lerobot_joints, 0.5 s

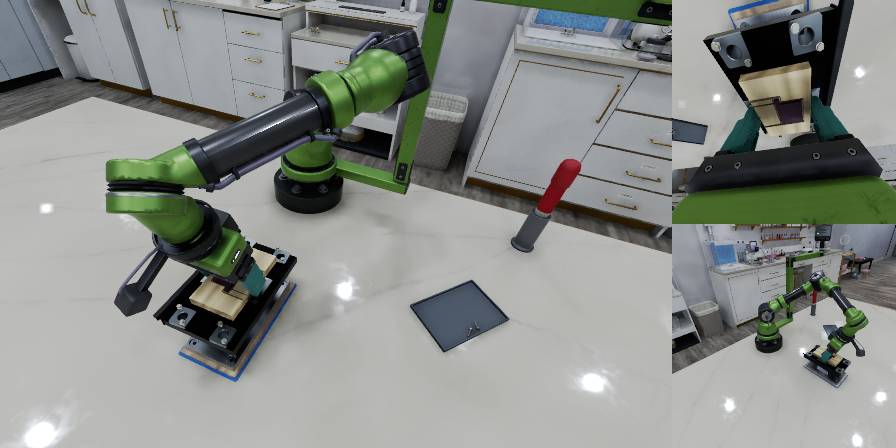R joints -55 59 -78 95 9 116 109, 371 57 113, -35 0 -94, 1 -100 0, 70. Camera 607 294 500, -70 -25 -67, -38 92 6
{"j1.pos": -54.8, "j2.pos": 58.6, "j3.pos": -77.7, "j4.pos": 94.7, "j5.pos": 9.4, "j6.pos": 115.5, "j7.pos": 108.9, "grip.pos": 75}

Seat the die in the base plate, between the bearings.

{"j1.pos": -54.7, "j2.pos": 59.2, "j3.pos": -77.9, "j4.pos": 94.6, "j5.pos": 10.1, "j6.pos": 115.0, "j7.pos": 109.1, "grip.pos": 65}
